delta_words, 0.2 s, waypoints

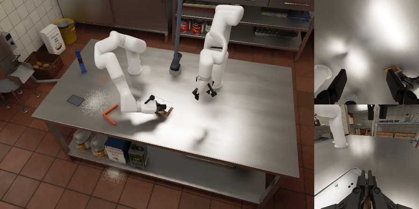R -19 1313 1111, 98 17 12, 12 0 -99, 6. L 237 1185 1096, 0 100 0, -83 0 -55, 84. Camera 2156, -3 76 65, 100 4 0

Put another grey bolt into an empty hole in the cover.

R down 3 close 6 L right 0
